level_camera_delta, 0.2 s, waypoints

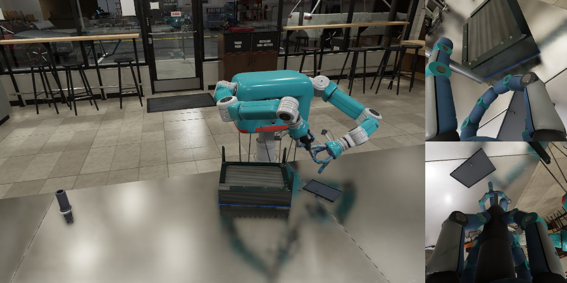R 367 518 1024, 49 79 37, 39 -58 72, 25, tips 0 -19 122, 18 0 122, 0 19 122, -19 0 122. L 440 649 1080, -86 50 -9, -15 -8 99, 0, tips 0 5 111, 76 0 122, 0 -6 111, -83 0 119. Base. Camera 793, -1 45 89, 100 3 0

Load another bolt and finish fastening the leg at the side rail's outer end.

R500499500500500500485t500525485i468504477m498464472r535504474 L498495499503501501500t500496497i500500500m500508494r498500499 B500500500
